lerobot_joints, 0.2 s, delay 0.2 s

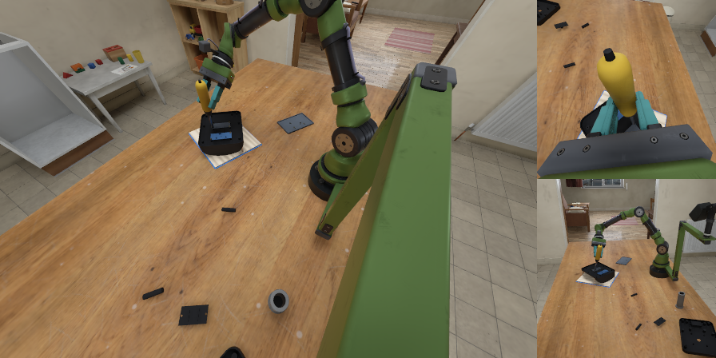R joints 23 32 12 87 18 86 25, 476 47 198, 9 73 -67, 97 9 23, 33. Camera 16 436 537, 29 -51 -81, -87 -49 0
{"j1.pos": 22.7, "j2.pos": 31.7, "j3.pos": 12.4, "j4.pos": 87.1, "j5.pos": 18.0, "j6.pos": 86.4, "j7.pos": 24.8, "grip.pos": 36}

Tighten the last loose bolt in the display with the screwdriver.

{"j1.pos": 22.8, "j2.pos": 31.9, "j3.pos": 12.4, "j4.pos": 87.1, "j5.pos": 18.2, "j6.pos": 86.3, "j7.pos": 24.5, "grip.pos": 25}
